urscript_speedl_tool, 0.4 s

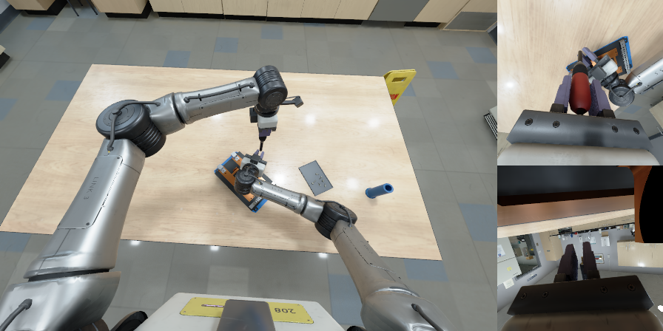R 47 667 309, 36 42 83, -92 0 40, 13. L 52 482 324, 1 100 0, 11 0 -99, 30. Base. Camera 737, 0 93 36, 100 0 0

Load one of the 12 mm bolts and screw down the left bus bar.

speedl(in_tool([0.004, 0.001, -0.008, 0.00, 0.00, 0.00]), a=5) # right
rq_move(220) # right
speedl(in_tool([0.000, 0.000, 0.000, -0.01, 0.00, 0.00]), a=5) # left
rq_move(255) # left
set_base([0.000, 0.000, 0.000])
